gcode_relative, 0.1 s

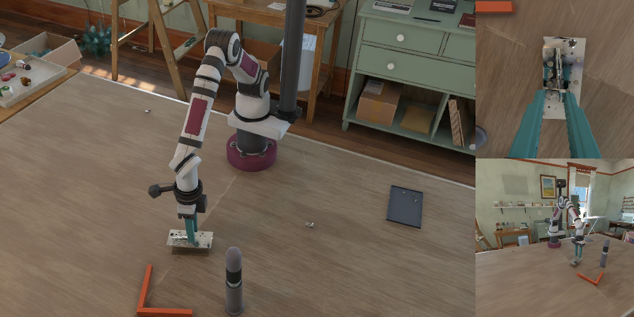R 427 34 841, 1 0 -100, -94 -33 -1, 23. Camera 989 458 1718, -66 -34 -67, -45 89 -1

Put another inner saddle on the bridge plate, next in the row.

G91 G1 X0.3 Y2.2 Z-3.6 A0.0 B0.3 C0.4 S15.0
